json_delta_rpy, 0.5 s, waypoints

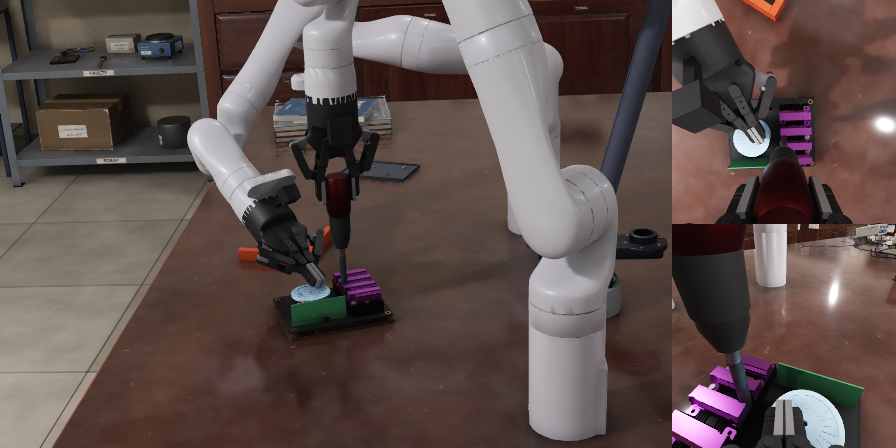R 418 3 825, -60 65 -48, 73 68 1, 0. L 370 5 968, 1 -3 -100, -94 -33 0, 37. Camera 175 1571 1524, 12 -92 -36, -99 -10 -7

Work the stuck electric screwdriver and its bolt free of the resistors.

{"right": {"position": {"x": 0.0, "y": -2.3, "z": -17.6}, "rotation": {"roll": -1.5, "pitch": -0.7, "yaw": -0.3}}, "left": {"position": {"x": 0.6, "y": -0.1, "z": 0.0}, "rotation": {"roll": 0.6, "pitch": -0.5, "yaw": 0.0}, "grip": 0.32}}
